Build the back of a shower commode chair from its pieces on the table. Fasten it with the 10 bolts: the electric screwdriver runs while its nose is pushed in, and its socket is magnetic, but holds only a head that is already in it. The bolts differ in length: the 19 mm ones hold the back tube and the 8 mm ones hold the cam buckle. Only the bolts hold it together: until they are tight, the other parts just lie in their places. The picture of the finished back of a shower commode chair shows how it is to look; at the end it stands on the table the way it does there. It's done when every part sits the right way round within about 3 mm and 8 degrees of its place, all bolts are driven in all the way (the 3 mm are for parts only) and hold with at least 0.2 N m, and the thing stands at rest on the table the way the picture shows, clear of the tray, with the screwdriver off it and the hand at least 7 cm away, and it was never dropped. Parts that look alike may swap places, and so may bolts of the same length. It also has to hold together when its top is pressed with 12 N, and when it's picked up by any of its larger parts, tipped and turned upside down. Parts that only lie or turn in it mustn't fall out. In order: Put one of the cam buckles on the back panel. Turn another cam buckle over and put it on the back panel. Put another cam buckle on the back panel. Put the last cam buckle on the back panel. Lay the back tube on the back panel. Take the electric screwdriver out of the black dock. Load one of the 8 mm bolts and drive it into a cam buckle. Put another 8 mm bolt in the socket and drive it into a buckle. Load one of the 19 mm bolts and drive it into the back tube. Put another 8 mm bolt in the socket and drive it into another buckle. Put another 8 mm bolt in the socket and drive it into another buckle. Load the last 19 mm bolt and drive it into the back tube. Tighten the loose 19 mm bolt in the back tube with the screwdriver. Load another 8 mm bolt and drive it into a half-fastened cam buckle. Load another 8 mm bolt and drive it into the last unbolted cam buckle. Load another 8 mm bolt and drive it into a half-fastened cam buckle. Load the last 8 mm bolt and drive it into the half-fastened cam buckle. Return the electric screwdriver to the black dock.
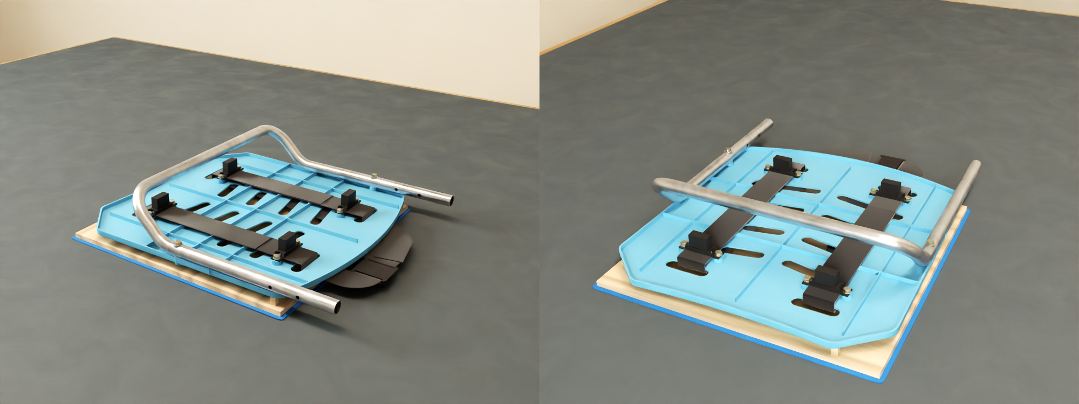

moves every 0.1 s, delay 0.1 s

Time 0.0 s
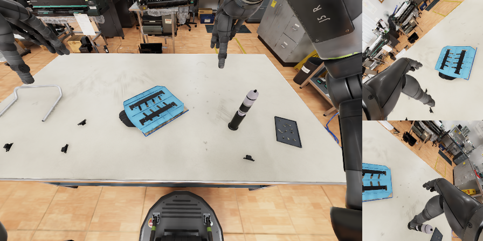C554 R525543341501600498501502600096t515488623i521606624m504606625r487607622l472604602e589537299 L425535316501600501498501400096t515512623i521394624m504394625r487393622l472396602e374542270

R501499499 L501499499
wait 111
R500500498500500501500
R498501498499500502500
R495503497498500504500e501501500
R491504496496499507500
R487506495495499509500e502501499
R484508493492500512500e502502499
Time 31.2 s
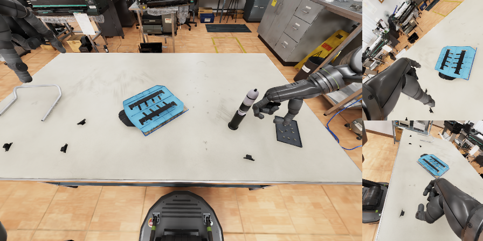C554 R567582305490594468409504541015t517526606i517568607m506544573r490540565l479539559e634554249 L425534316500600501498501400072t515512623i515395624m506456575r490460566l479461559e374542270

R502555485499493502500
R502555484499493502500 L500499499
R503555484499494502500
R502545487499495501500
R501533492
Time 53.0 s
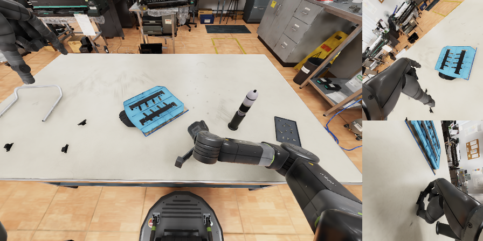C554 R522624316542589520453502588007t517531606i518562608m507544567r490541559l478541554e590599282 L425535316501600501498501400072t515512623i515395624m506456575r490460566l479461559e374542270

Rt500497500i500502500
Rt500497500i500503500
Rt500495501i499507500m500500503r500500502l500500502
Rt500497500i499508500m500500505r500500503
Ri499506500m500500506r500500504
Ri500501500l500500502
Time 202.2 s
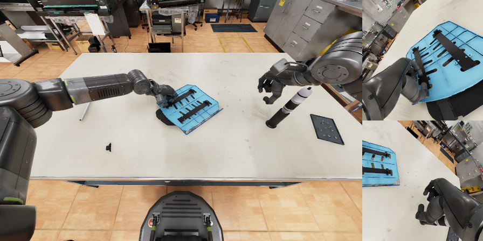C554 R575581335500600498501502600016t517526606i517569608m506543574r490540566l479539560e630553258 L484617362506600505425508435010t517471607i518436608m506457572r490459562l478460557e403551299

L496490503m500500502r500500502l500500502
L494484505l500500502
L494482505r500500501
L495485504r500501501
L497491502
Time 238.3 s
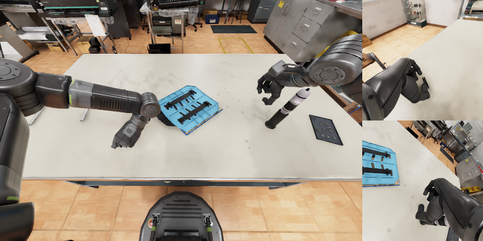C554 R575581335500600498501502600016t517526606i517569608m506543574r490540566l479539560e630553258 L437617313459589521548502588016t517475607i517432607m506457574r490460565l479462559e408540301

hold
L499499499
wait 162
L499497499500499499500
L500491499501498499500e498492498
L499486500502494496500t500495500i500504500
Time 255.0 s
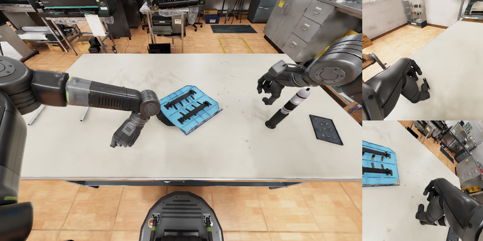C554 R575581335500600498501502600016t517526606i517569608m506543574r490540566l479539560e630553258 L437615313459589520547502588016t517475607i517432607m506457574r490460566l479461560e408538300

L499483500503487493500t501495498i501504498m500500499r500500499l500500499
L498486500504480489500t501488495i502511495m500500497r500500497l500500498
L498492500505475486500t502483492i503516492m500500497l501500497
L498498500506473485500t501486494i502513494m500500497r500500497e470502481
L499501500506472484500t499508503i498493505m500500502r500500502l500500502
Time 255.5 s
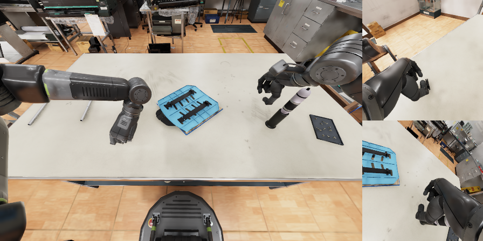C554 R575581335500600498501502600016t517526606i517569608m506543574r490540566l479539560e630553258 L437609313466593516526492596000t518462602i519443603m506457571r490460564l479461557e400536296

L499501500506472484500m500500502r500500502l500500502
L498502499506472484500t499510505m500500502r500500502
L497502499506472485500m500500502r500500501l500500501e469507473
L498502499506472485500
L498502500506473485500
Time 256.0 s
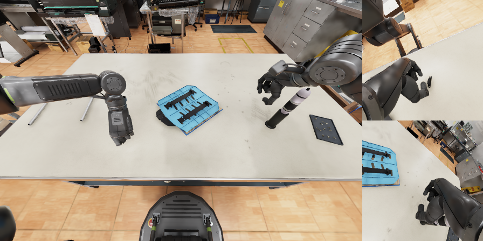C554 R575581335500600498501502600016t517526606i517569608m506543574r490540566l479539560e630553258 L437610313484598514477482596008t517470606i518436608m506457573r490460565l479461559e386539285

L498501500506473484500
L498502498506473484500e473510464
L498503498506472484500
L499503498506472485500
L499504498506472484500
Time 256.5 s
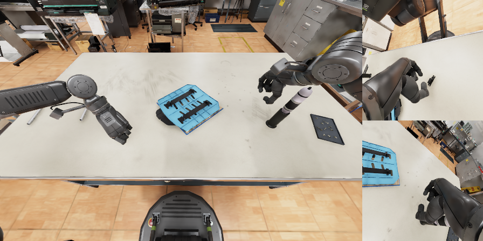C554 R575580335500600498501502600016t517526606i517569608m506543574r490540566l479539560e630553258 L437611313501598520434485574009t517470607i518436608m506457574r490460566l479461559e373543269

L499503498506474486500
L499502498505479488500
L500501499504485492500
hold
L500500499501497498500
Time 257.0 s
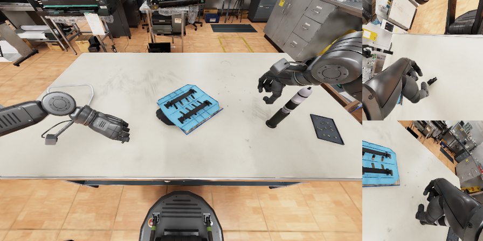C554 R575580335500600498501502600016t517526606i517569608m506543574r490540566l479539560e630553258 L437613312511595530409497542009t517470607i518436608m506457574r490460566l479461559e366549253

L500499499
hold
hold
hold
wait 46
L500495499500499500500
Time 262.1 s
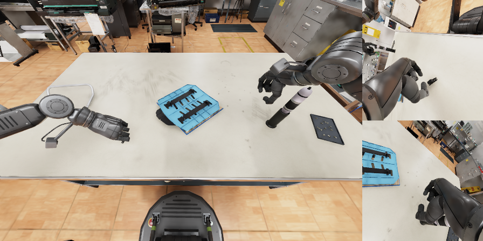C554 R575580335500600498501502600016t517526606i517569608m506543574r490540566l479539560e630553258 L437613312512594531408498540009t517470607i518436608m506457574r490460566l479461559e365549251

L500489500500498500500
L501484508500490500500
L501483521500481500500e501492503
L501488534500472500500
L501494543500467500500
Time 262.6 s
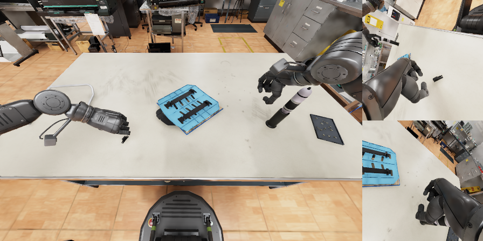C554 R575581335501600498501502600016t517526606i517569608m506543574r490540566l479539560e630553258 L437608318507594533403498524009t517470607i518436608m506457574r490460566l479461559e365548251

L501500546500465500500
L502501547501464500500
L501501540501465500500e512488525
L501500533501465500500
L500500524501465501500
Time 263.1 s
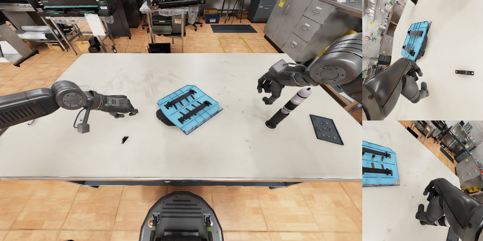C554 R575581335501600498501502600016t517526606i517569608m506543574r490540566l479539560e630553258 L437608338488595530405498468009t517470607i518436608m506457574r490460566l479461559e369544262

L501500519501464501500
L501501514501464501500
L501501512501464500500
L500501509501464500500
L500501506501464500500
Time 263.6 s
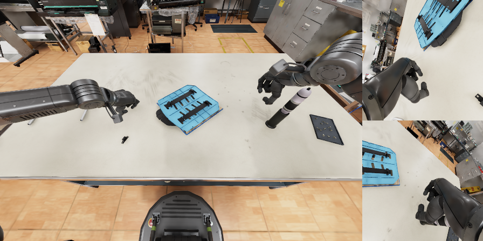C554 R575581335501600498501502600016t517526606i517569608m506543574r490540566l479539560e630553258 L437609346472594517442497418009t517470607i518436608m506457574r490460566l479461559e376542273

L500501502501464501500e519499525
L499502498500464501500
L499502495500464501500
L499503492500464500500
L499502490500464500500e522500522
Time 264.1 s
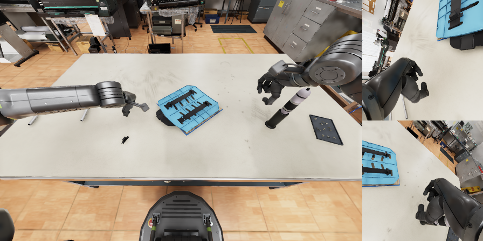C554 R575581335500600498501502600016t517526606i517569608m506543574r490540566l479539560e630553258 L437611345467594499497498400009t517470607i518436608m506457574r490460566l479461559e385543285

L498502486500464500500
L497501480500464501500
L497502474500464501500
L497502466500465500500e512504510
L497503460499465500500e510497508
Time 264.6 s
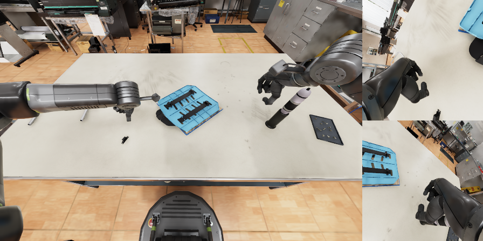C554 R575581335500600498501502600016t517526606i517569608m506543574r490540566l479539560e630553258 L436612335473594481553498415009t517470607i518436608m506457574r490460566l479461559e392545291

L496502455499465500500e510486506
L496502454499464500500e510479505
Re500497500 L497502459499468500500e509479503
L498502467499474500500e507483502
L499500478499484500500
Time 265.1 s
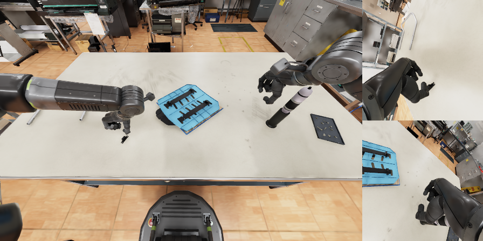C554 R575580335500600498501502600016t517526606i517569608m506543574r490540566l479539560e630552258 L436613316486594470588498453009t517470607i518436608m506457574r490460566l479461559e396537293

L499500489499492500500
hold
hold
hold
hold
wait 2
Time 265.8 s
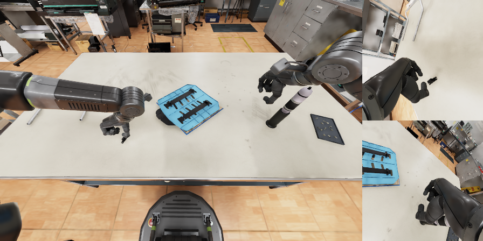C554 R575580335500600498501502600016t517526606i517569608m506543574r490540566l479539560e630552258 L436613313488594468591498459009t517470607i518436608m506457574r490460566l479461559e396536293

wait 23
L499501498503500499500
L500505497511500498500
L500509496519500498500
L500511496524500497500e493504495
L499512496523500497500
L499513497517500498500
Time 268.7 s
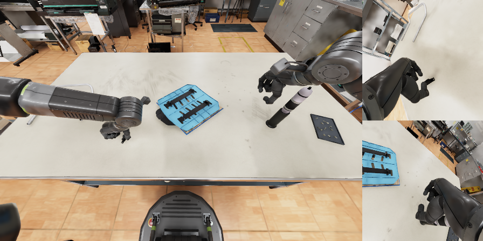C554 R575581335500600498501502600016t517526606i517569608m506543574r490540566l479539560e630552258 L436616313490599488591504459009t517470607i518436608m506457574r490460566l479461559e394537291

L500513497509500499500
L500509499
L499505500501500500500t500496500i500504500
Lt500495500i500505500
hold
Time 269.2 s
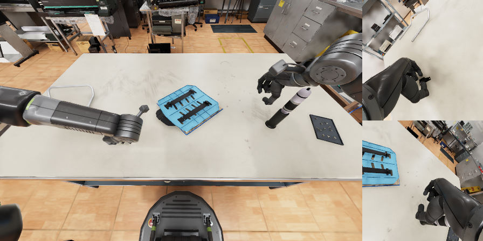C554 R575581335500600498501502600016t517526606i517569608m506543574r490540566l479539560e630552258 L436622313492600503591509460006t517468607i518438608m506457574r490460566l479461559e393541292

L500499499i500505500
Lt500499500i500505500
Lt500498500i501505500
Lt500497500i501505500
Lt500500499i500501499
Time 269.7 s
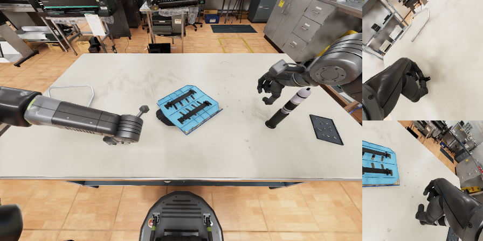C554 R575581335500600498501502600016t517526606i517569608m506543574r490540566l479539560e630552258 L436622313492600503591509460000t517465607i519445608m506457574r490460566l479461559e394541292

Lt500499498i500502498m500500497r500500497l500500498
Ll501500497
Lt501496498i501504499m500500497r500500497
Lm500500497r500500497l501500498
Lm500500497l500500498
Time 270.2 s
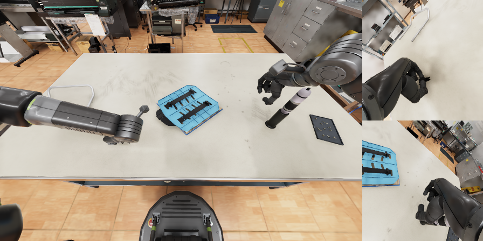C554 R575581335500600498501502600016t517526606i517569608m506543574r490540566l479539560e630552258 L436622313492600503591509460000t517465606i519446608m507457571r490460563l479461557e394541292

L499497499m500500497r500499498
L499493499m500500497r500499498l500499498
L500489499m500499498
L500486499r500499499
L500486499
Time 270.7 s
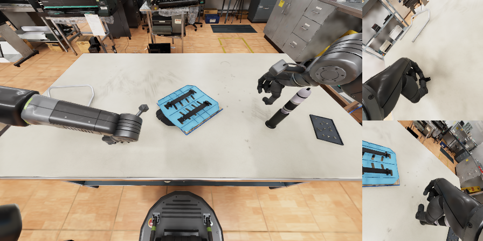C554 R575581335500600498501502600016t517526606i517569608m506543574r490540566l479539560e630552258 L436620313492600503591509460000t517465606i519446608m507456566r490459560l479460554e393540291

L500487499
hold
hold
L499499500
hold
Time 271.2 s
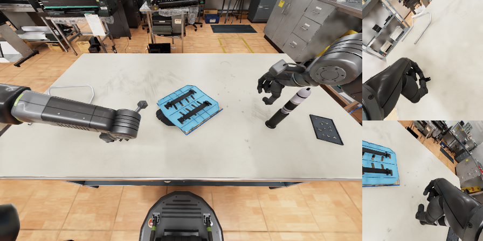C554 R575581335500600498501502600016t517526606i517569608m506543574r490540566l479539560e630552258 L436616313492600503591509460000t517465606i519446608m507456566r490458559l479460554e392538290

hold
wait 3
Li500503498
hold
Lt501497499
hold
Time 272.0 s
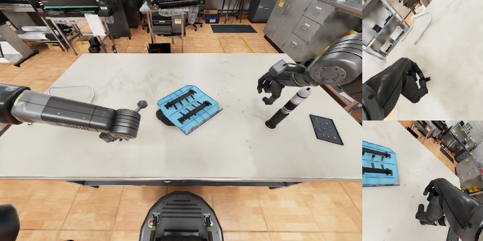C554 R575581335500600498501502600016t517526606i517569608m506543574r490540566l479539560e630552258 L436616313492600503591509460000t517465606i519446608m507456566r490458559l479460554e392538290

hold
hold
hold
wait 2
L501498501500502500500
L504496510500506500500e503494501
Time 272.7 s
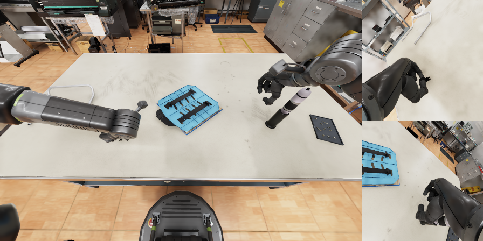C554 R575581335500600498501502600016t517526606i517569608m506543574r490540566l479539560e630552258 L436616313492600503591509460000t518465606i519446608m507456566r490458559l479460554e392538290

L508492522500512500500
L513488536500518500500
L517486545500524500500e506488502
L520484549501527499500
L521483548501529499500
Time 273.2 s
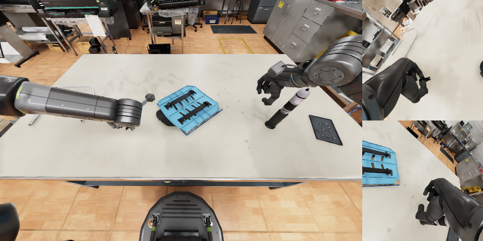C554 R575582335500600498501502600016t517526606i517569608m506543574r490540566l479539560e630552258 L442611330493600505575508434000t518465606i519446608m507456566r490458559l479460554e395534291

L525484545501530499500e505490501
L529485540501532500500
L533487533501534500500
L535489525500534499500
L537492518500535499500e505497502
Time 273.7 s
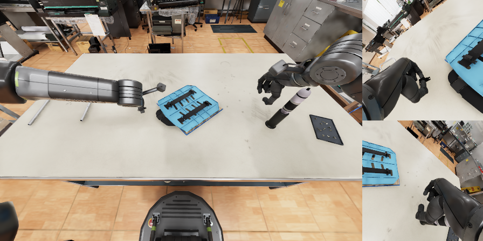C554 R575581335500600498501502600016t517526606i517569608m506543574r490540566l479539560e630552258 L455606347496600507538508408000t518465606i519446608m507456566r490458559l479460554e397530292

Re500502501 L539494511500534499500
L542495504501534499500e507497504
L543499498500534499500
L545498494501534499500
L545502489500534499500e512501508
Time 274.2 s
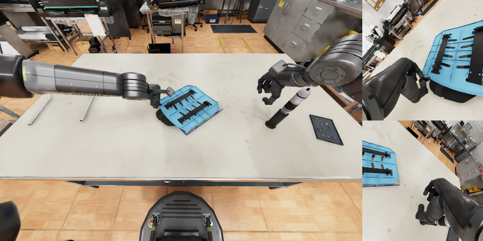C554 R575581335500600498501502600016t517526606i517569608m506543574r490540566l479539560e630552258 L473604351501600508484508402000t518465606i519446608m507456566r490458559l479460554e400530294

L547505483500534499500
L547507481500533499500
L548508478500532499500e522500511
L544511478500530499500
L531515483500521499500
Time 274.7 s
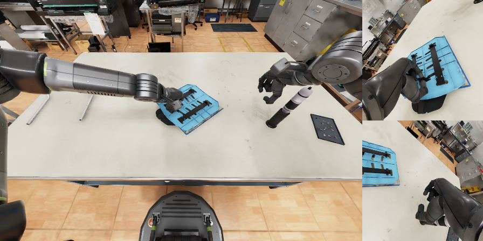C554 R575581336500600498501502600016t517526606i517569608m506543574r490540566l479539560e630552258 L498608342505600506432508427000t518465606i519446608m507456566r490458559l479460554e410530299

L516521490499512499500
L505519497
L500513499
L499506499
hold
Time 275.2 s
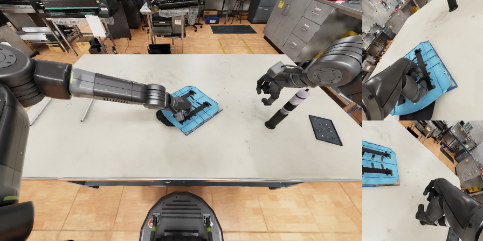C554 R575582336500600498501502600016t517526606i517569608m506543574r490540566l479539560e630552258 L502615340506600504424508435000t518465606i519446608m507456566r490458559l479460554e413535302

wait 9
L499499499
hold
hold
L499500500501500500500
L499502500
L499503500501499499500
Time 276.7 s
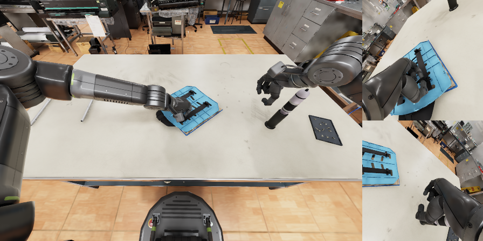C554 R575582336500600498501502600016t517526606i517569608m506543574r490540566l479539560e630552258 L502616340506600505425508435000t518465606i519446608m507456566r490458559l479460554e413536302

L499503500
L499502499
L499501499
L499500500
hold
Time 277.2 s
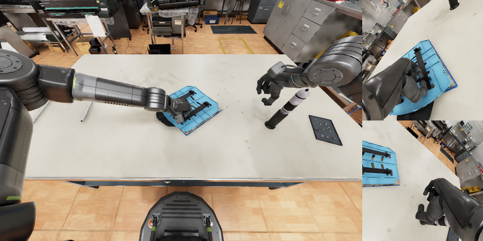C554 R575582336500600498501502600016t517526606i517569608m506543574r490540566l479539560e630552258 L502617340507600505425509434000t518465606i519446608m507456566r490458559l479460554e412538302

hold
L498499499
L498499498
hold
L500499497
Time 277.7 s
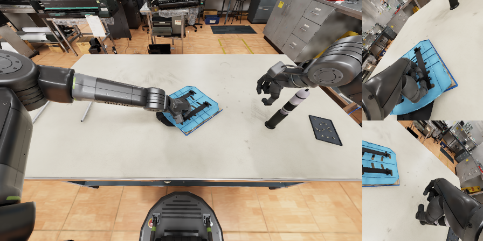C554 R575582336500600498501502600016t517526606i517569608m506543574r490540566l479539560e630552258 L502617340507600505425509434000t518465606i519446608m507456566r490458559l479460554e412538302

hold
L501499498
L501499500
L501500501
L500500501
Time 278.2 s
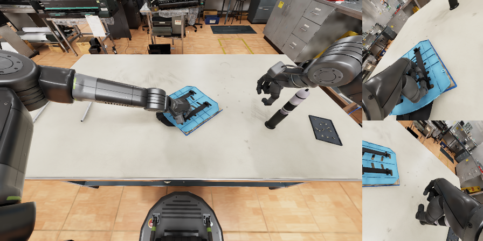C554 R575582336500600498501502600016t517526606i517569608m506543574r490540566l479539560e630552258 L502617340507600505425509434000t518465606i519446608m507456566r490458559l479460554e412538302

L499500501
L498499500
L498500500
L498500499t500497499
L499500498
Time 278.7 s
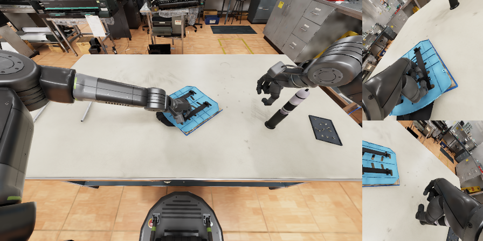C554 R575582336500600498501502600016t517526606i517569608m506543574r490540566l479539560e630552258 L502618341507600505425509434000t518465606i519446608m507456566r490458559l479460554e413538302

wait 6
L499499500
hold
L498498500
L497499499
hold
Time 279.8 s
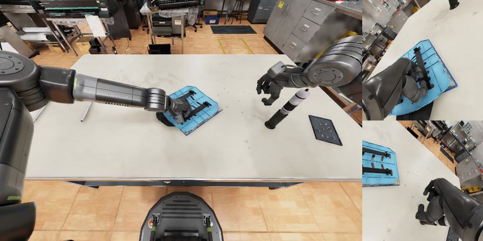C554 R575582336500600498501502600016t517526606i517569608m506543574r490540566l479539560e630552258 L502618341507600505425509434000t518465606i519446608m507456566r490458559l479460554e412538302

L498500498
L499500498
L500500498
L501500499
hold
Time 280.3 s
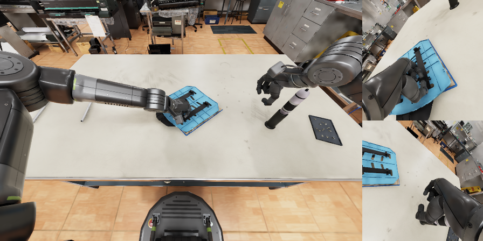C554 R575582336500600498501502600016t517526606i517569608m506543574r490540566l479539560e630552258 L502618340507600505425509434000t518465606i519446608m507456566r490458559l479460554e412539302

L501499500t500497498
L500499501
L499499501
L498499501
L498499500e502496501
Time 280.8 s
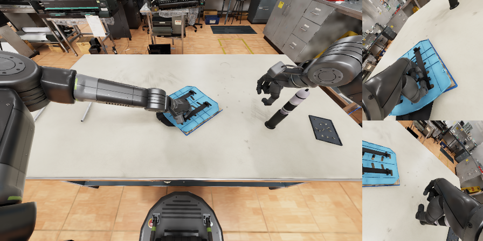C554 R575582336500600498501502600016t517526606i517569608m506543574r490540566l479539560e630552258 L502618341507600505425509434000t518465606i519447608m507456566r490458559l479460554e413539303

L498500499
L499500498
Lt500496499
hold
hold
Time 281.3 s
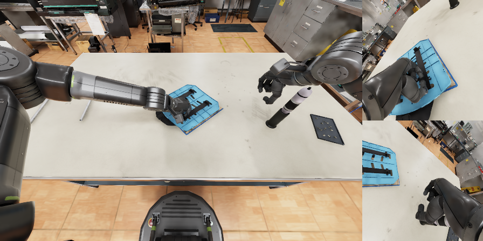C554 R575580335500600498501502600016t517526606i517569608m506543574r490540566l479539560e630552258 L502617340507600506425509434000t518464606i519447608m507456566r490458559l479460554e413536302

hold
hold
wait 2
L499499500
L498499500
L498499499
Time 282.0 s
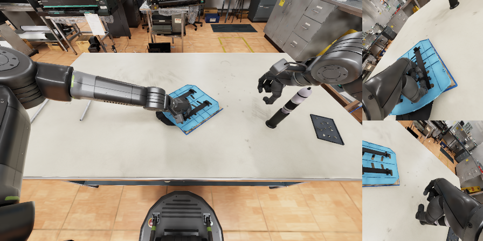C554 R575581335500600498501502600016t517526606i517569608m506543574r490540566l479539560e630552258 L502617340507600505425509434000t518464606i519446608m507456566r490458559l479460554e413536302

L498499498
L499499498
L500499498
L501499498
L501499499
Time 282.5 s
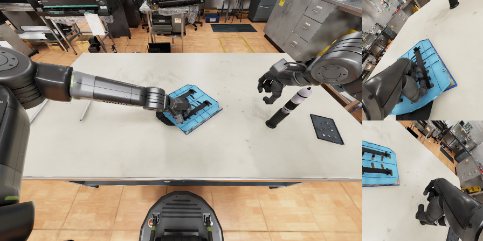C554 R575581335500600498501502600016t517526606i517569608m506543574r490540566l479539560e630552258 L502617339507600505425509434000t517464606i519446608m507456566r490458559l479460554e412536302

L501499500
L500499501
L499500501
hold
L498500500
hold
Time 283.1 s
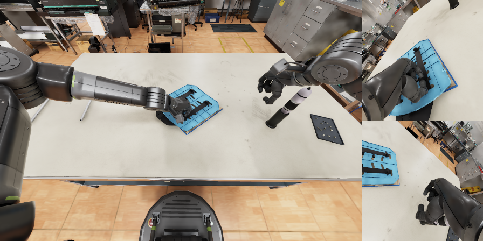C554 R575581335500600498501502600016t517526606i517569608m506543574r490540566l479539560e630552258 L502617340507600505425509434000t517464606i519447607m507456566r490458559l479460554e413537302

L498500499
L499500499
hold
Li500503499
hold
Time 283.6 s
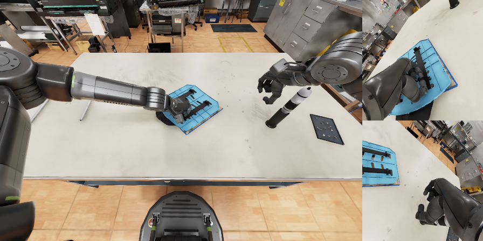C554 R575581335500600498501502600016t517526606i517569608m506543574r490540566l479539560e630552258 L502617340507600506425509434000t518463606i519447607m507456566r490458559l479460554e413537302

hold
Lt500497499
hold
Lt500499499i500502499
Lt501500500i500501500
Lt500501500i500499500
Lt500502500i500498500
Lt500503500i500497500
